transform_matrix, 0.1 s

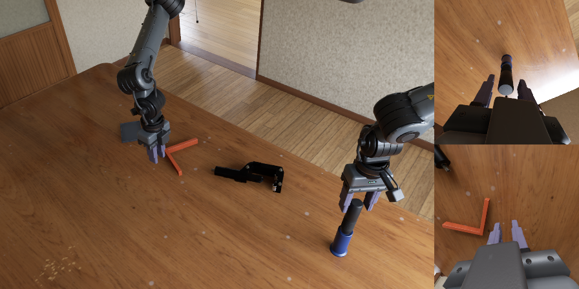R 500 -254 862, 0 -3 -100, 100 9 0, 24. L 378 332 955, 1 0 -100, -70 71 -1, 52. Base. Camera 1037 435 1664, -58 -48 -66, -63 77 0
right matrix: -0.087 0.996 -0.001 0.500 0.996 0.087 -0.033 -0.254 -0.033 -0.004 -0.999 0.862; gripper: 0.024
left matrix: -0.712 -0.702 0.010 0.378 -0.702 0.712 -0.001 0.332 -0.006 -0.007 -1.000 0.955; gripper: 0.052
base: 0.000 0.000 0.000

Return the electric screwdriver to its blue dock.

left matrix: -0.712 -0.702 0.005 0.378 -0.702 0.712 -0.001 0.332 -0.003 -0.004 -1.000 0.985
